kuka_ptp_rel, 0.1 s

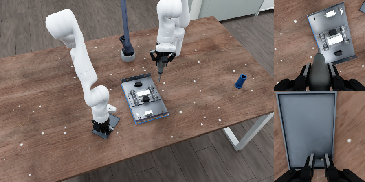R joints -6 45 -13 100 16 37 116, 536 -303 29, 0 0 -100, 74 67 0, 19. L joints 72 19 45 95 -14 71 -4, 381 68 276, 1 -1 -100, -34 -94 1, 34. Camera 1131 -337 1096, -58 21 -78, 32 95 1

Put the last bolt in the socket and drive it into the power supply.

R: PTP_REL {A1 -0.02, A2 -0.27, A3 -0.12, A4 -0.09, A5 -0.07, A6 0.37, A7 0.01}
L: GRIP(0.2)
